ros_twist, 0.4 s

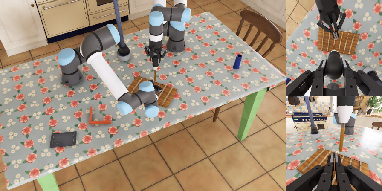R 484 -3 898, -87 43 -24, 44 90 1, 2. L 437 45 1055, 2 0 -100, -68 -73 -1, 36. Camera 1603 -565 2151, -62 28 -73, 42 91 -1

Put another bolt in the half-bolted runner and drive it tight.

right_twist: {linear: {x: -0.061, y: 0.163, z: -0.113}, angular: {x: 0.08, y: 0.23, z: 0.54}}
right_gripper: {position: 0.000}
left_twist: {linear: {x: -0.075, y: 0.093, z: -0.016}, angular: {x: 0.00, y: 0.01, z: 0.30}}
left_gripper: {position: 0.026}
